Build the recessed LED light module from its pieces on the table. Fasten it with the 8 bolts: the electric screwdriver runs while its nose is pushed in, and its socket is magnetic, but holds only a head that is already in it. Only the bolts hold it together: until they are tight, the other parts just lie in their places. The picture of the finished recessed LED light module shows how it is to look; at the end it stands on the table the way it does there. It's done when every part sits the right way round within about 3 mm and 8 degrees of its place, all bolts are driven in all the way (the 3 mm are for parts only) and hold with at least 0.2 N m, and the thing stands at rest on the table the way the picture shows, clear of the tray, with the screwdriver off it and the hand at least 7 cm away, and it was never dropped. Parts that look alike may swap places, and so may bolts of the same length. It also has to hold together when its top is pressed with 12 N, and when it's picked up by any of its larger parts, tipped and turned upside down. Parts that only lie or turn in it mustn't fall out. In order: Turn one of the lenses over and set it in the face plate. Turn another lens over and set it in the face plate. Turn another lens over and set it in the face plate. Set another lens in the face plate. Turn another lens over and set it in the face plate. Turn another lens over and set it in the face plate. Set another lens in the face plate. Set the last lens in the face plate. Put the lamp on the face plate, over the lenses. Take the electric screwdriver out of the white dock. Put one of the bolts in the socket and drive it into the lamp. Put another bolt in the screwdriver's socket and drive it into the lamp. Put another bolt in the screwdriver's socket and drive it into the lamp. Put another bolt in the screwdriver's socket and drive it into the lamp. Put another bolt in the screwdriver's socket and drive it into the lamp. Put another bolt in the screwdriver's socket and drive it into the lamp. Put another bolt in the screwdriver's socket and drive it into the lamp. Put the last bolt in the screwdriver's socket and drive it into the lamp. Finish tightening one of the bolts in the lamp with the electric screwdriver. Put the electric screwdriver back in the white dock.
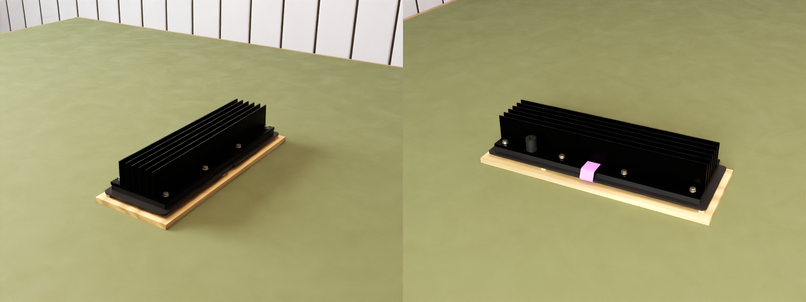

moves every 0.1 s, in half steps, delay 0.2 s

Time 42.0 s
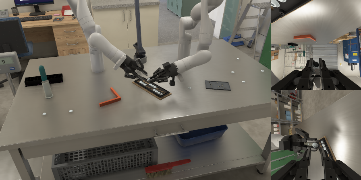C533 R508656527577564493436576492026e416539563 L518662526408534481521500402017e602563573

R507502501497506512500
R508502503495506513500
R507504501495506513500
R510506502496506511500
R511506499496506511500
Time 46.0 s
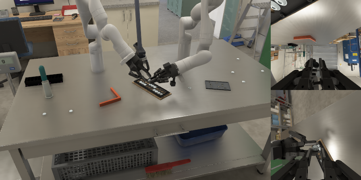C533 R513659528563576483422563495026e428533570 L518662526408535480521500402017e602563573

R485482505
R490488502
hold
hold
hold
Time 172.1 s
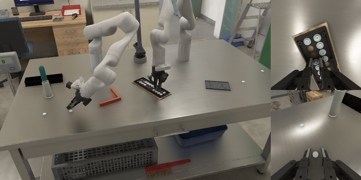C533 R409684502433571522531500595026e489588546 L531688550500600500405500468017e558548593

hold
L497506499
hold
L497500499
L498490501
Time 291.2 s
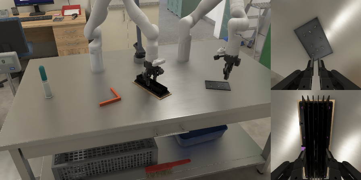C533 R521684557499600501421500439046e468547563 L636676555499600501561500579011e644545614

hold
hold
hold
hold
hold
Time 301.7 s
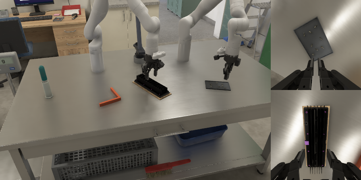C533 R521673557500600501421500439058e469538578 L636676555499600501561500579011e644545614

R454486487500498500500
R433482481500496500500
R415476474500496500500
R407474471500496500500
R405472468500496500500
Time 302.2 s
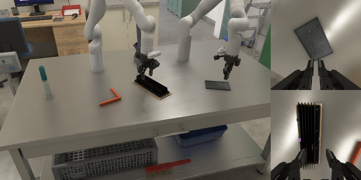C533 R512670554499600501422500438055e462535579 L636676555499600501561500579011e644545614

R406472465500496500500
R406472465501496502500
R405470468501496502500
R402470471500496500500
R399470473500496500500
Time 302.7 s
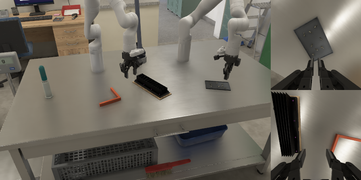C533 R485662545499600500425500434055e441527583 L636676555499600501561500579011e644545614

R398472476503496501500
R399472475501496502500
R400470477500496500500
R399470479500496500500
R401470483500496500500
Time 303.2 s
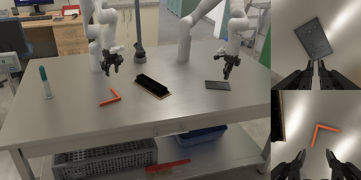C533 R461655539499600501427500432055e430524590 L636676555499600501561500579011e644545614

R401472487501496502500
R397472489501496502500
R396472490500496500500
R396474492500496500500
R398474495501496502500
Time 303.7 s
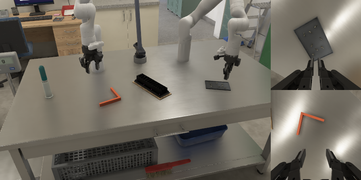C533 R435648535499600500430500429055e422522598 L636676555499600501561500579011e644545614

R394474502503496501500
R393472504500496500500
R395472508500496500500
R398472509500496500500
R397474511501496502500e471504505
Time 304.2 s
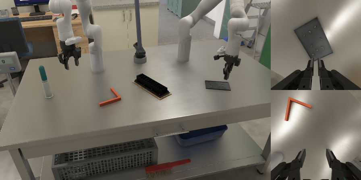C533 R405640535500600500433500426055e416521603 L636676555499600501561500579011e644545614

R399474511501496502500
R402474509500494500500
R401480507
R405490510503496501500
R415496512
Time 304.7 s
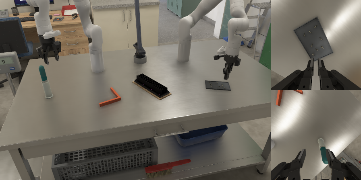C533 R381633537500600500436500423055e410522604 L636676555499600501561500579011e644545614

R445508511500498500500
R478518504
R499516498
R500508500501500502500
R502500499
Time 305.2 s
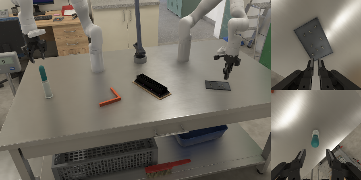C533 R364634539500600501438501421055e403524601 L636676555499600501561500579011e644545614

hold
hold
hold
hold
hold
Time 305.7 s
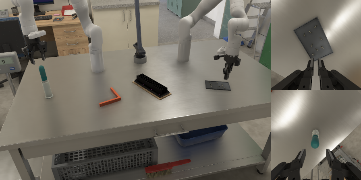C533 R364634539499600501438500421055e403524601 L636676555499600501561500579011e644545614

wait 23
R500500500500500500489
R502508499
R504520498
R506536499
R507548501
R504552500
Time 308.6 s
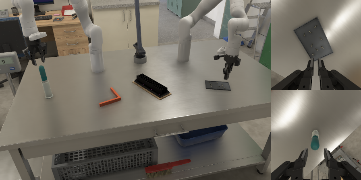C533 R364638539499600501438500421044e402525600 L636676555499600501561500579011e644545614

R503550501
R500538500
R500528500500500500496
R500516500
R500506500500500500460
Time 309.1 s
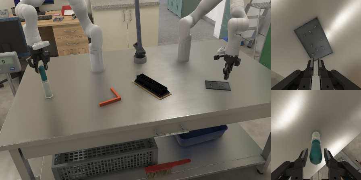C533 R365649539500600501438501421044e399526596 L636676555499600501561500579011e644545614

R500500500498500501460
hold
hold
hold
hold
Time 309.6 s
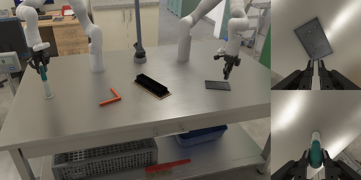C533 R365650539499600501438500421031e399527596 L636676555499600501561500579011e644545614

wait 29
L502502499500496500500
L501504497500490500500
L504506494500480500500
L506508493500470500500
L509510491500458500500
L510514489500450500500
L509520487500452500500
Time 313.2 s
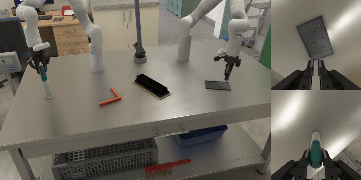C533 R365650539499600501438500421031e399527596 L637677554499600501550500587011e643545613

L506528490500458500500
L504528494500472500500
L501524497
L499516498
L497508499
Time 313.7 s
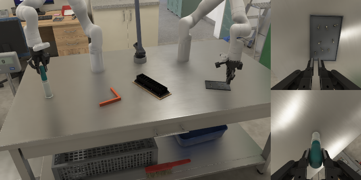C533 R365650539499600501438500421031e399527596 L639683551499600501513499599011e641548606

L499502498497500499500
hold
hold
hold
hold
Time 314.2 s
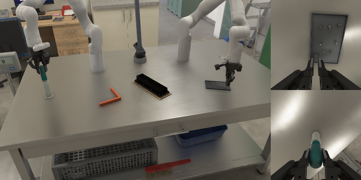C533 R365650539499600501438500421031e399527596 L638685551499600500513500599011e641548606

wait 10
L500500500500500500503
L500504500500498500500
L501508502500494500497
L501518502503492501500
L503524501503490501500
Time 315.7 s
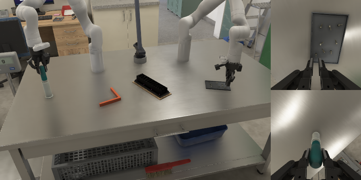C533 R365650539499600501438500421031e399527596 L638686551499600500512500599014e641548606

L503524501500492500500
L503518501
L500510500
L500508500
hold
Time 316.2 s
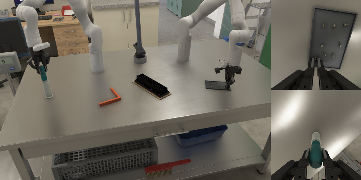C533 R365650539499600501438500421031e399527596 L639691551499600501506500600007e642551603

L500504500500500500495
hold
hold
hold
hold
hold
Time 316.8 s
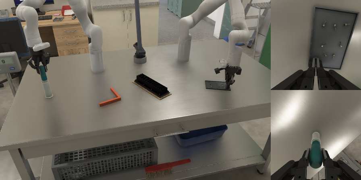C533 R365650539499600501438500421031e399527596 L639691551499600500506500600002e641551602

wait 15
R499494498 L501498502
R499482498 L498490501
R499460498 L489472501501500506500
R496432497 L470450503501500517500
R496412497 L451436508502502528500
R499400498 L432432510504504536500
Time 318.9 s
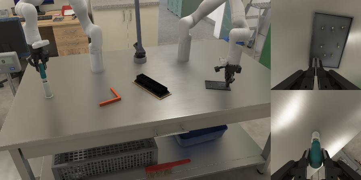C533 R365643539499600500438500421031e401525598 L636685552494600501506500600002e643549606

R502398499 L422428508504504540500
R505392497 L418428510504504545500
R523404489502504499500 L414434510505504548500
R557430475502508499500 L406446512505504553500
R585462464502512499500 L399462511507504556500
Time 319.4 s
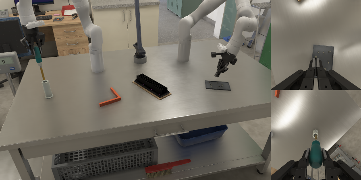C533 R365618538499600500438500422031e406523604 L619669554465593503509500600002e650549615

R597486458501512502500 L395482512506504559500
R601500456500514500500 L393502513507506561500
R605504455500514500500 L395518517509504560500
R605504455500514500500 L399530517509504556500
R603506456499514498500 L405540514508504554500
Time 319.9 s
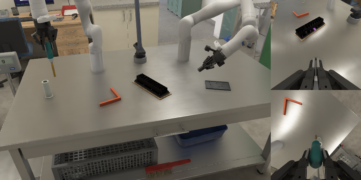C533 R388612528499600501429500429031e413522603 L592663557425565511514500599002e666565615

R602506463499514498500 L413544513506504550500
R606502472499514498500 L425544509505502544500
R610502481500516500500 L440538509506502535500
R611502491500516500500 L461526505505502524500
R610506499499516498500 L479514503503500512500
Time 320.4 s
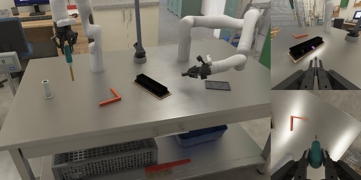C533 R416613519500600501420501439031e417522597 L570673560405526517517500599002e678604605

R608506504497516499500 L492506502
R606508509500516500500 L496504502500500500500
R606508518500516500500
R604510524500516500500
R604508528499516498500
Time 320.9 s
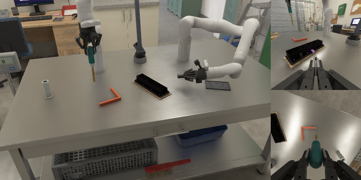C533 R444615519500600501412500452031e424522595 L565676561403518517518500598002e678617602

R606506532499516498500
R606506536500516500500
R607504538500516500500
R605502534500516500500
R602502533499516498500
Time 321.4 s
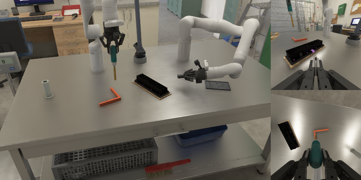C533 R472618528500600501406500466031e432523594 L565676561403518518518500598002e678617602

R604504537499516498500
R605504539499516498500
R602504542502514499500
R600504543500514500500
R602506547500516500500
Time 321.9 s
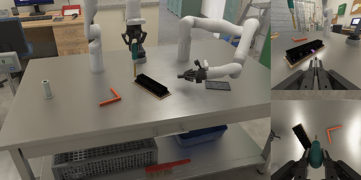C533 R499619537500600501402500481031e442524591 L565676561403518518518500598002e678617602

R606508547500516500500
R607506542499516498500
R605504539499516498500
R600504539499516498500
R600506539500516500500
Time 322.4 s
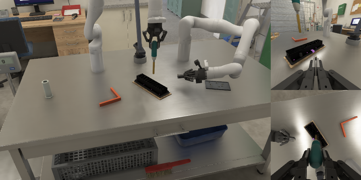C533 R529621550500600500400500497031e461530587 L565676561403518518518500598002e678617602

R606506541500516500500
R604506537499514498500
R594510535499514498500
R571512528499512498500
R543516520
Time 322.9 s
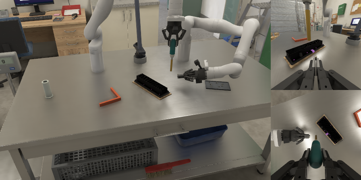C533 R555623560501600500401501511031e481540587 L565676561403518518518500598002e678617602

R517514507
R505508502502500499500
hold
R499498498
hold
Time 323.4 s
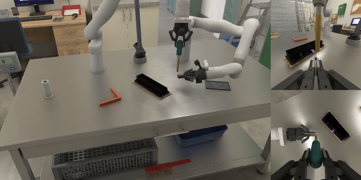C533 R561626563501600500401501514031e486543588 L565676561403518517518500598002e678617602

hold
R500498500
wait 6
R501502497
R503506496
R505512496
R505514496
R503514496 L500498500
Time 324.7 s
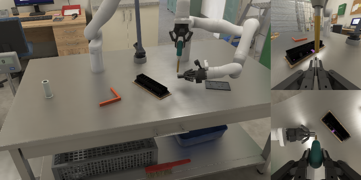C533 R561627562501600501401501514031e487544587 L565676561403518517518500598002e678617602

R501512497
R499506498
hold
R500502500
hold
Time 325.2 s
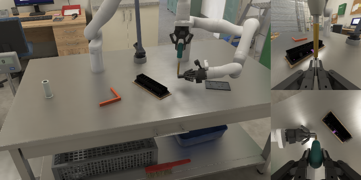C533 R562630561501600501401501514031e488545586 L565676561403518517518499598002e678617602

hold
hold
hold
R500502500500494500500
R500502500500480500500
R500502500500468500500
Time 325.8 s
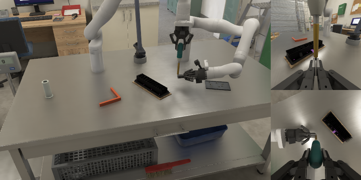C533 R562630561501600501401501513031e488545586 L565676561403518517518499598002e678617602

R500502500500464500500
R500502500500464500500
R500502500500464500500
R499500498500464500500
R499500498500464500500
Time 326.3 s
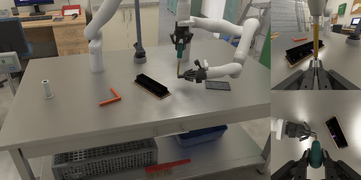C533 R562630561500600501402500481031e487546585 L565676561403518517518500598002e678617602

R499502498500464500500
R500502500500464500500
R500502500500464500500
R500500500500462500500
R499500498500462500500
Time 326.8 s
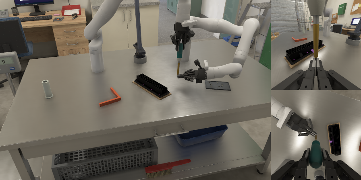C533 R562630561500600501412501452031e487546583 L565676561403519517518499598002e678617602

R500502500500464500500
R500502500500464500500
R500500500500468500500
R500500500500494500500
R500500500500522500500
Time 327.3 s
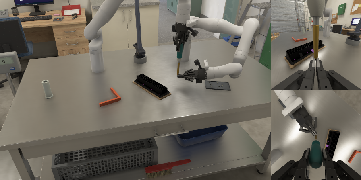C533 R562630561500600501433501426031e486547581 L565676561403518517518500598002e678617602

R500502500500536500500
R500502500500536500500
R501502502498526501500
R501502502498512501500
hold
